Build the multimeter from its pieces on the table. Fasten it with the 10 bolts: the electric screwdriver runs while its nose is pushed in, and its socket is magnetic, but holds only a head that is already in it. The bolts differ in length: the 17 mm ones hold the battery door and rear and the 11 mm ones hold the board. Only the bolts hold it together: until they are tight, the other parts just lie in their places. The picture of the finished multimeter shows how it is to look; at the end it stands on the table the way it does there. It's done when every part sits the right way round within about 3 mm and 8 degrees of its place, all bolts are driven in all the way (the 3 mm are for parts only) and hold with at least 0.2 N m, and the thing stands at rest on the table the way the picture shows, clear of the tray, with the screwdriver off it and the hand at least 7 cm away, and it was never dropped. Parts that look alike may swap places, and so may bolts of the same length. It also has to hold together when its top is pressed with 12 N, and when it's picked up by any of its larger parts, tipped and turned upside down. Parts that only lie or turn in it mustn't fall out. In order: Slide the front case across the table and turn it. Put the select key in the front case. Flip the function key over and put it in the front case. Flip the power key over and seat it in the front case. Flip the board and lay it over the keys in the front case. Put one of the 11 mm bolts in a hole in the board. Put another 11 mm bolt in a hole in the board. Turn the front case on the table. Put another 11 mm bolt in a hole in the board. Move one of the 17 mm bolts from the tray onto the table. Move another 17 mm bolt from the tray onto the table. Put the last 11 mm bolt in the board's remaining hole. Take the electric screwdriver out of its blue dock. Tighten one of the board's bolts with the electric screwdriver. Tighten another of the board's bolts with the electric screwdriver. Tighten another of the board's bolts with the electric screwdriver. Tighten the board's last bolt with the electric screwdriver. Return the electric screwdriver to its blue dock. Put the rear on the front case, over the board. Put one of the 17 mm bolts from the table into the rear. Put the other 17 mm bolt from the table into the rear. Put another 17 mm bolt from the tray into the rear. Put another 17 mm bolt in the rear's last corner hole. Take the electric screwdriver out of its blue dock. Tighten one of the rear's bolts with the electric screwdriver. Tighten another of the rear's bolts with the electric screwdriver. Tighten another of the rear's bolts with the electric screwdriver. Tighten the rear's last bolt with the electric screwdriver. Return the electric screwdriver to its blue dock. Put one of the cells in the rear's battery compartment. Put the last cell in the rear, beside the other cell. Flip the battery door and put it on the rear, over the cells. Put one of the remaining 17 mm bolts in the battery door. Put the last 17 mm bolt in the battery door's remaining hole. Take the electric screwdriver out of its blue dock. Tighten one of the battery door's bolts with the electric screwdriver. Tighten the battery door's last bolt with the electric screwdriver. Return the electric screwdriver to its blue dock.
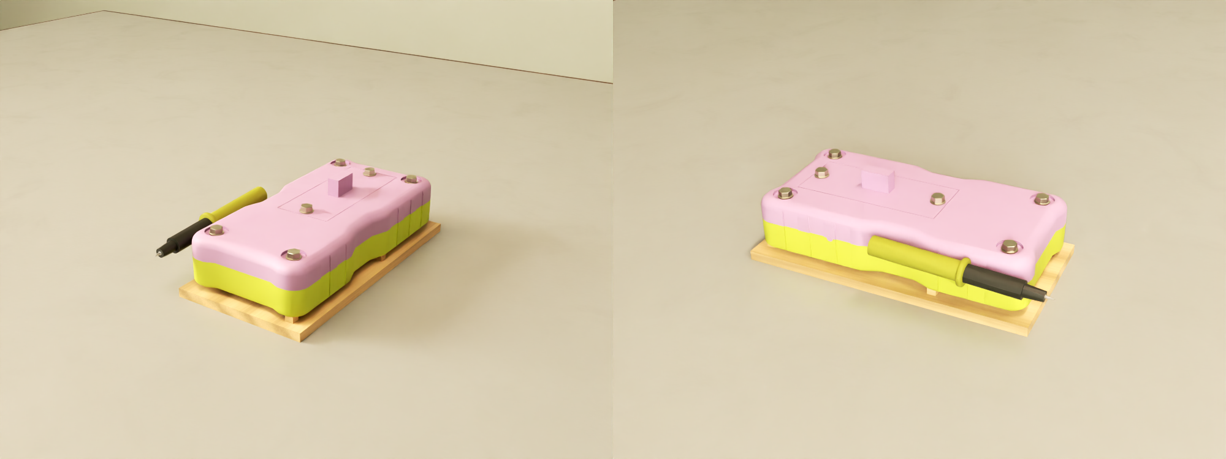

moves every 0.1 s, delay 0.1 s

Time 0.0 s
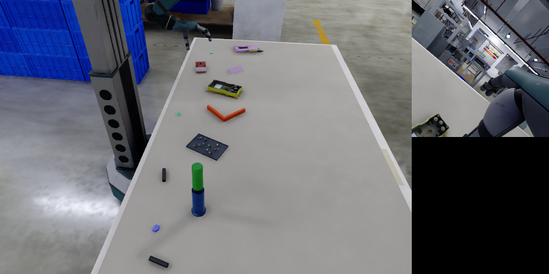C541 R493631569547588498587453486096t515488623i521606624m504606625e505535563

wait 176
R501499496499501500500
R504495483495504501500
R508490469492507502500
R511487458489509503500
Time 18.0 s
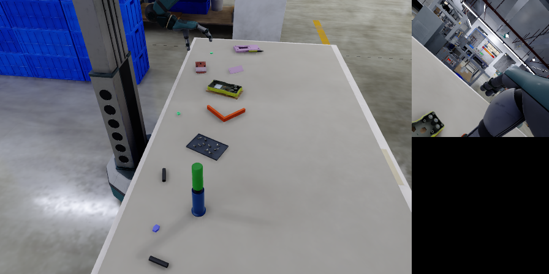C541 R494630565546589492587454484096t515488623i521606624m504606625e505534561

R511486452488509505500
R511486449488509505500
R510486449489509505500
R507486448490509506500
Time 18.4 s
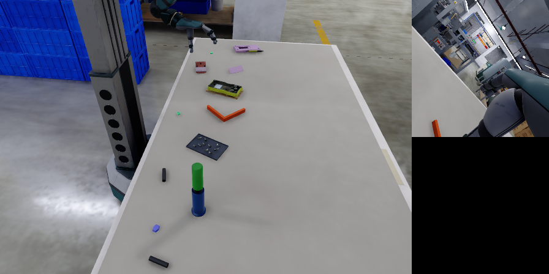C541 R498624544538588472588456481096t515488623i521606624m504606625e501520543

R504487447490508506500
R502487447491508506500
R500488447492508506500
R498488448492508506500
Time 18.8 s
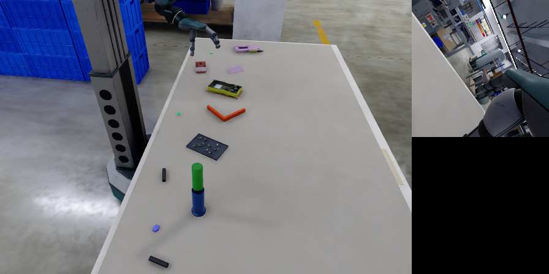C541 R499619522526586457589461476096t515488623i521606624m504606625e492505529

R495489447492507507500
R492489447493507507500
R490489447494507507500
R487490448494507507500
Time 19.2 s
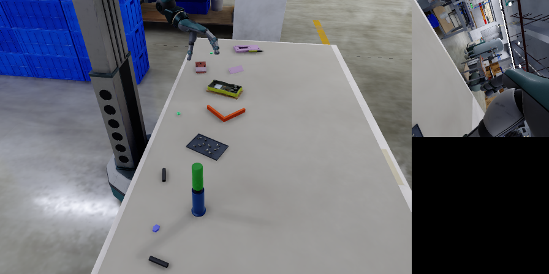C541 R497615500513583446589467470096t515488623i521606624m504606625e481494519

R485491448495507507500
R483492449495507507500
R481491449495507506500
R478491451496507506500
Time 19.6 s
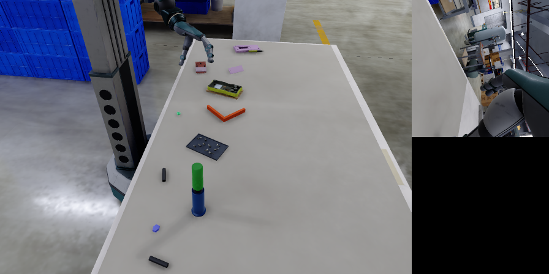C541 R490611479499580440589473464096t515488623i521606624m504606625e469487512

R477491452496506507500
R475492452496506507500
R474491452497506507500
R472492453497506507500
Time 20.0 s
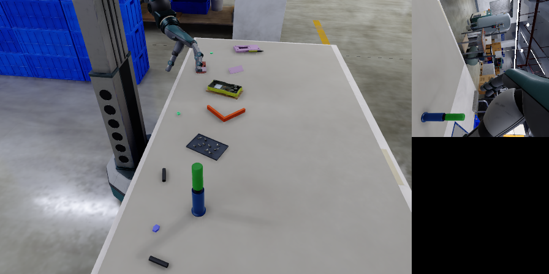C541 R480607459486576436588480457096t515488623i521606624m504606625e459483507

R471492454497506506500
R469492455498506506500
R468491457498505507500
R466492458498505507500
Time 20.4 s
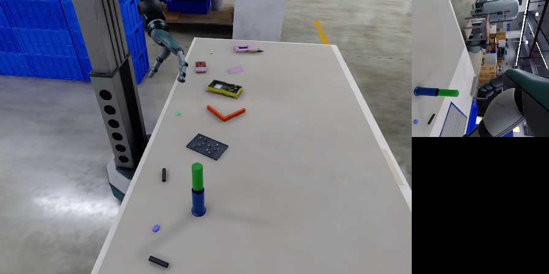C541 R467604440474572435586486450096t515488623i521606624m504606625e449481504

R465492459498505506500
R463493460499505506500
R462494462499505506500
R461494462499505506500
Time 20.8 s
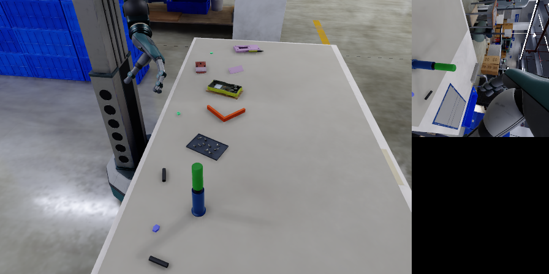C541 R454601425464568436583492445096t515488623i521606624m504606625e440481501

R461494463499505505500
R463494465499504505500
R469495472499503505500
R482496484500502503500
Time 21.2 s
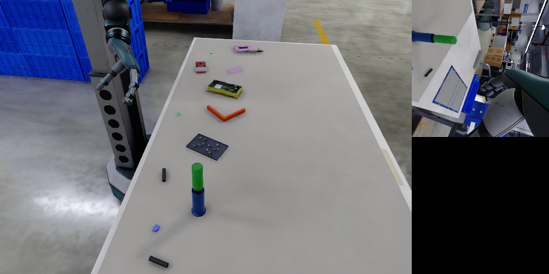C541 R436599408454564438580499439096t515488623i521606624m504606625e432484498

R494498495
hold
hold
hold
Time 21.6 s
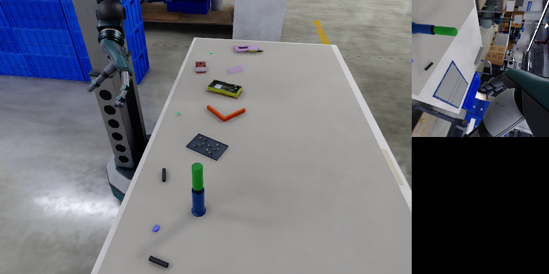C541 R434598406452563439579500439096t515488623i521606624m504606625e430485497

B500500502
R503500501 B498500506
R508500502500499500500 B496500513
R513500503500498500500 B494500521
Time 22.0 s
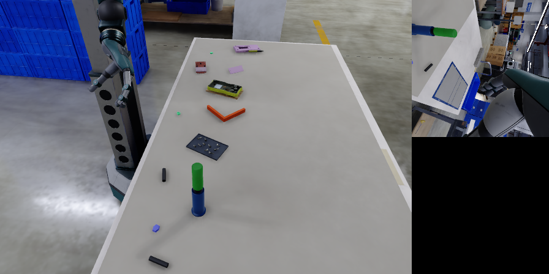C541 R436598406453563438580500440096t515488623i521606624m504606625e430485497

R517500504500497500500 B492500528
R520500505500496500500 B489500535
R519500506500497500500 B487500541
R518499507500497500500 B485499548
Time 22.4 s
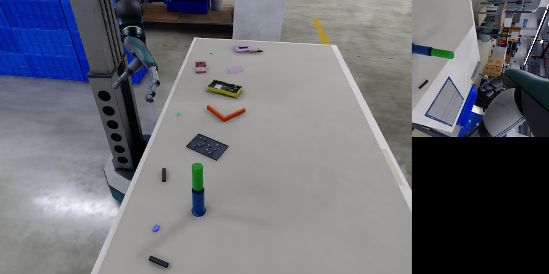C541 R453598412461563433587500451096t515488623i521606624m504606625e435484500

R517499508500497500500 B484499554
R517500508500497500500 B482499559
R515500508500497500500 B481499563
R513500508500497500500 B479499569
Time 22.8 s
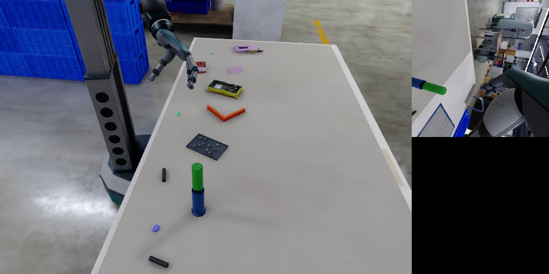C541 R475598424474563427594500466096t515488623i521606624m504606625e443484508

R511500508 B478498573
R512500509500498499500 B476498578
R510500509500498500500 B475498580
R507500507500498500500 B474498582
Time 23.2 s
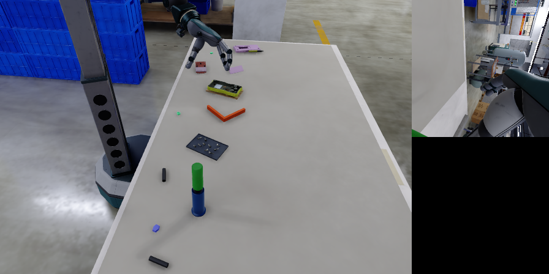C541 R504598450495563423600500494096t515488623i521606624m504606625e450484519

R505500506 B474498585
R505500506500499500500 B474498586
R505500505500499500500 B474498588
R503500504500499500500 B473498588
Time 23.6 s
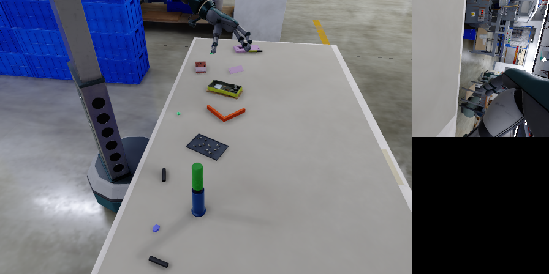C541 R523598481516563424598500521096t515488623i521606624m504606625e452484533

R501500503 B473498588
B473498587
B474498587
R500500499 B474498585
